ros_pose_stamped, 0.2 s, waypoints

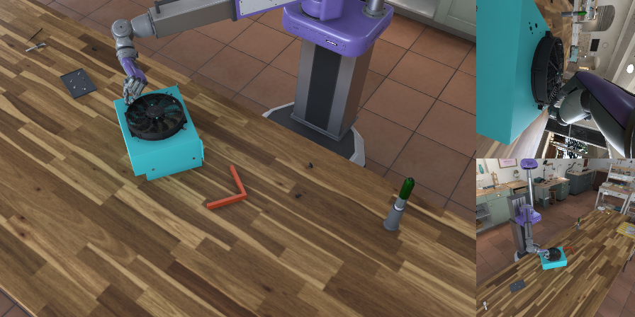R 770 -299 180, 75 7 -66, -6 100 4, 0, tips 15 40 122, 17 55 121, 7 33 74, -8 29 67, -17 31 60. Base. Camera 1533 699 1344, -51 -37 -77, -59 81 0
pose: {position: {x: 0.7698, y: -0.2986, z: 0.1799}, orientation: {x: -0.019, y: 0.909, z: 0.030, w: 0.414}}
gripper: {position: 0.0000}
thumb: {thumb_x: 0.0153, thumb_y: 0.0399, thumb_z: 0.1217}
index: {index_x: 0.0172, index_y: 0.0545, index_z: 0.1206}
middle: {middle_x: 0.0066, middle_y: 0.0332, middle_z: 0.0744}
ring: {ring_x: -0.0078, ring_y: 0.0291, ring_z: 0.0670}
little: {little_x: -0.0171, little_y: 0.0311, little_z: 0.0597}
base: {forward: 0.0000, left: 0.0000, turn_left: 0.000}

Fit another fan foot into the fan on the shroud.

pose: {position: {x: 0.7699, y: -0.2987, z: 0.1799}, orientation: {x: -0.019, y: 0.910, z: 0.030, w: 0.414}}
thumb: {thumb_x: 0.0161, thumb_y: 0.0464, thumb_z: 0.1195}
index: {index_x: 0.0181, index_y: 0.0487, index_z: 0.1187}
middle: {middle_x: 0.0066, middle_y: 0.0331, middle_z: 0.0742}
ring: {ring_x: -0.0080, ring_y: 0.0291, ring_z: 0.0662}
little: {little_x: -0.0166, little_y: 0.0312, little_z: 0.0605}
